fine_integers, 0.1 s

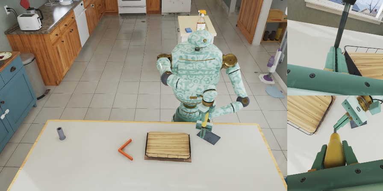R 540 23 292, 0 0 -100, -71 70 0, 34. L 528 25 115, 96 -27 -6, -27 -96 0, 2. Base. Camera 1642 -248 1305, -79 -8 -60, -7 100 -4
54019,2330,29181,12057,-28963,-14,3424,52844,2548,11456,21419,-2907,20189,242,0,0,0

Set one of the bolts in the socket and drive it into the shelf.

53958,2420,29197,12043,-28963,-21,27,52842,2535,11686,21330,-2836,20323,324,1,9,0
